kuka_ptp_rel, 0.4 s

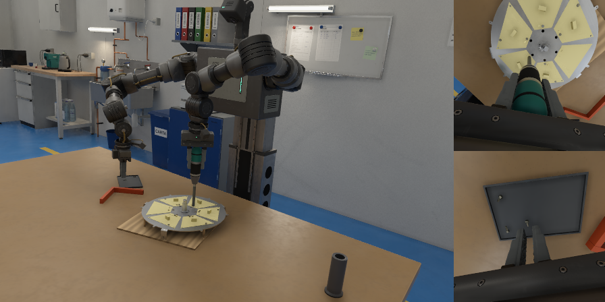R joints 62 47 -90 107 -74 -24 171, 417 -317 795, 0 0 -100, 42 91 0, 12. L joints 103 17 -118 117 -63 1 52, 443 131 956, 1 0 -100, 71 -71 1, 36. Torso joints 789. Base. Camera 1362 953 1353, -77 -58 -26, -61 79 7

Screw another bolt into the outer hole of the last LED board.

R: PTP_REL {A1 -1.14, A2 -0.42, A3 -2.00, A4 -2.53, A5 3.74, A6 -0.84, A7 -2.71}
R: GRIP(11.8)
L: PTP_REL {A1 2.93, A2 0.53, A3 1.72, A4 1.62, A5 -1.24, A6 2.80, A7 1.30}
L: GRIP(0.0)
SET_torso({t1 1.9})
